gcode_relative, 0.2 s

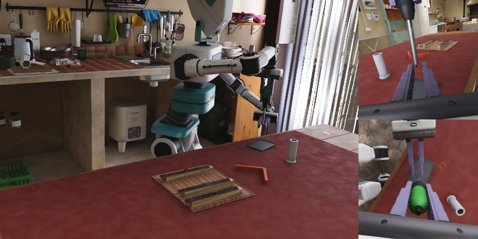R 412 21 241, 1 2 -100, 98 -22 0, 30. L 410 30 101, 0 -100 -8, -100 0 0, 20. Base. Camera 569 -1942 702, -28 91 -29, 95 31 5

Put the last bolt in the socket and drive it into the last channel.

T1 G91 G1 X0.5 Y-0.2 Z1.4 A0.0 B0.0 C0.0 S20.3
T2 G91 G1 X-0.2 Y4.4 Z-0.6
